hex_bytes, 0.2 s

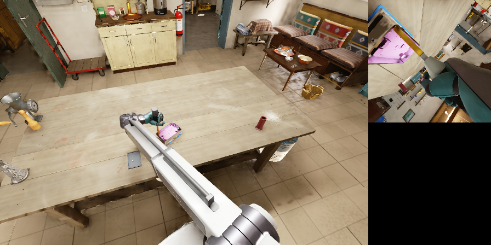R -112 739 695, 97 12 -20, 17 26 95, 0, tips 37 65 102, 19 31 75, 5 29 74, -8 25 71, -21 27 71. Base. Camera 904, 0 73 68, 100 0 0

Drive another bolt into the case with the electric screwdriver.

7E07F0801800800800FFF800800800800800800800800800800800800800800800800800800
